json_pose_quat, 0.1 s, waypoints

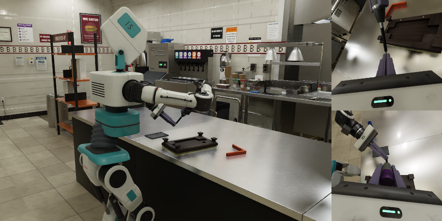R 489 -78 213, 0 70 -71, 95 -23 -23, 33. L 484 35 111, 57 -51 -64, -82 -41 -40, 2. Base. Camera -669 -1424 588, 58 79 -20, 80 -60 0
{"right": {"position": [0.489, -0.078, 0.213], "rotation": [0.310, -0.753, -0.537, -0.222], "gripper": 0.033}, "left": {"position": [0.484, 0.035, 0.111], "rotation": [0.037, 0.725, -0.544, 0.420], "gripper": 0.002}, "base": [0.000, 0.000, 0.000]}

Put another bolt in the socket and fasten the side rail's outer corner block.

{"right": {"position": [0.489, -0.076, 0.213], "rotation": [0.352, -0.848, -0.367, -0.151], "gripper": 0.000}, "left": {"position": [0.484, 0.035, 0.112], "gripper": 0.000}}
